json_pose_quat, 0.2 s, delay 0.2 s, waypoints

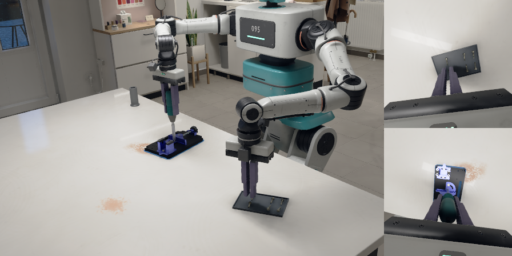R 474 -109 149, -1 -1 -100, 26 -97 0, 35. L 498 392 39, 0 0 -100, -48 88 0, 9. Base. Camera 1173 1240 703, -46 -80 -38, -85 52 -6
{"right": {"position": [0.474, -0.109, 0.149], "rotation": [0.002, 0.991, 0.130, -0.005], "gripper": 0.035}, "left": {"position": [0.498, 0.392, 0.039], "rotation": [0.001, -0.246, 0.969, 0.001], "gripper": 0.009}, "base": [0.000, 0.000, 0.000]}

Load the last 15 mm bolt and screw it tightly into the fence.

{"right": {"position": [0.472, -0.109, 0.149], "rotation": [0.003, 0.991, 0.131, -0.003], "gripper": 0.025}, "left": {"position": [0.498, 0.393, 0.039], "gripper": 0.010}}
